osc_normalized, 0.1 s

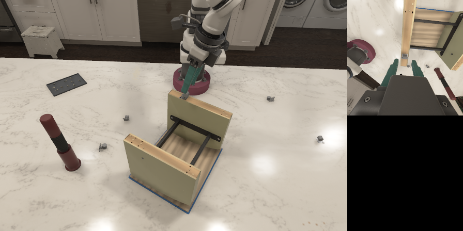R 314 -43 239, -12 -20 -97, 86 -50 0, 37. Camera 796 -96 610, -69 2 -72, -1 100 4

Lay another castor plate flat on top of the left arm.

[-0.003, -0.003, 0.019, 0.000, 0.000, 0.000, 0.08]
